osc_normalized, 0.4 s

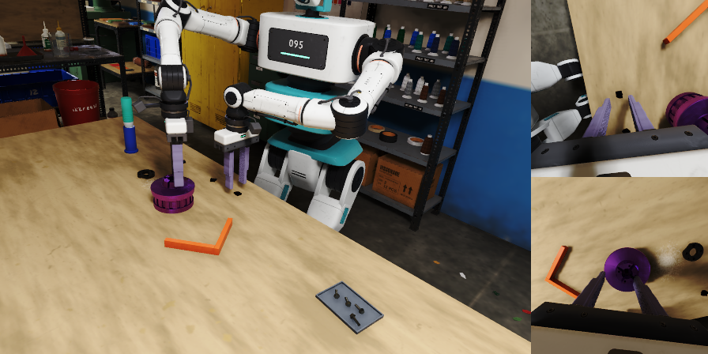R 544 -93 853, 3 4 -100, -62 -78 -5, 66. L 385 -20 799, -1 0 -100, 99 -16 -1, 41. Base. Camera 1177 613 1337, -74 -50 -46, -58 81 6

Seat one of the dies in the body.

[0.018, 0.012, 0.001, 0.000, 0.000, 0.000, -0.03, -0.002, -0.001, -0.004, -0.007, 0.002, 0.005, 0.41, 0.000, 0.000, 0.000]
